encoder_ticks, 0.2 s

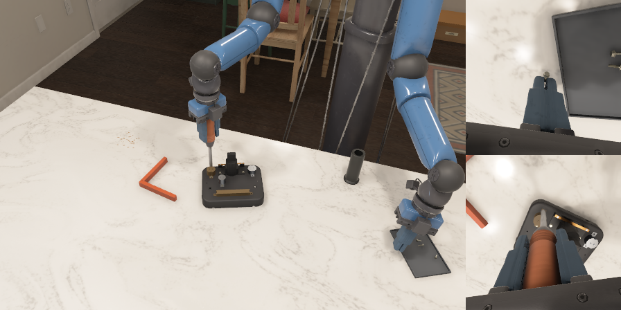R joints -18 21 75 0 -97 -68, 540 -62 933, 0 0 -100, -100 6 0, 32. L joints 53 2 75 17 -69 -23, 357 482 799, 31 -5 -95, -55 81 -22, 2. Torso joints 816. Base. Camera 1082 658 1674, -49 -55 -68, -75 66 0
1838,2290,2906,2048,947,1270,32,2653,2067,2906,2245,1260,1790,2,816,0,0,2048

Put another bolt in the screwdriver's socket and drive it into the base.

1839,2289,2898,2050,956,1270,0,2605,2028,2944,2305,1260,1923,0,816,0,0,2048
